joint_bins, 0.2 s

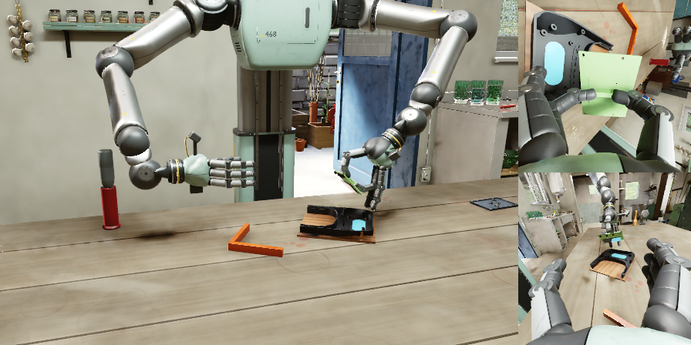R joints 34 58 -70 73 -38 73 104, 441 -227 938, 0 100 0, 100 0 0, 120, tips 0 -70 145, 23 68 147, 0 68 147, -23 68 147. L joints 80 44 -126 100 -10 16 -140, 469 59 882, 0 -75 -67, -25 -65 72, 19, tips 0 19 129, 23 -86 141, 0 -18 130, -23 -87 141. Torso joints 832. Base. Camera 1482 -482 1211, -93 27 -26, 28 96 0

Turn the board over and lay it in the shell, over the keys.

128 128 128 128 128 128 128 242 128 128 128 128 128 128 128 128 128 128 128 128 138 117 125 130 111 112 131 10 128 128 128 128 128 128 128 128 128 128 128 128 128 128 128 128
